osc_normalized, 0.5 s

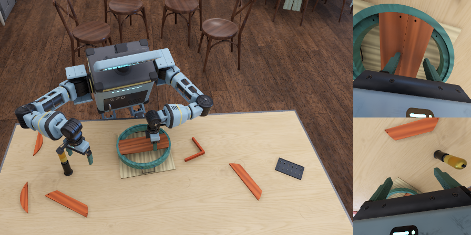R 505 -316 246, 0 0 -100, -71 -71 0, 110. L 413 77 87, 0 0 -100, 99 -12 0, 61. Base. Camera 1538 -233 1495, -65 26 -71, 34 94 3

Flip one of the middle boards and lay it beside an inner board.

[0.015, -0.022, -0.019, 0.004, 0.001, -0.287, -1.00, 0.018, 0.116, 0.301, 0.000, 0.001, 0.007, -0.11, 0.000, 0.000, 0.000]
